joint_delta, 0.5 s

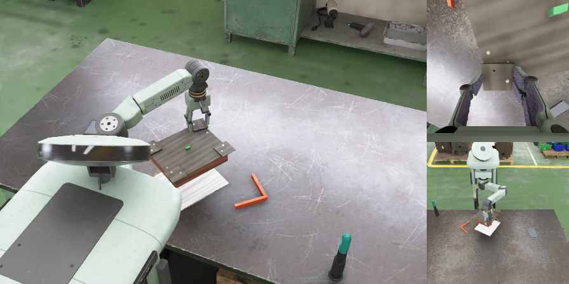R joints -45 105 82 77 79 101 101, 811 58 203, 2 2 -100, -70 71 0, 58. Torso joints 616. Base. Camera -470 -560 1448, 67 29 -69, 39 -92 -1

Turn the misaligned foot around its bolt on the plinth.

R500500499498498501503487
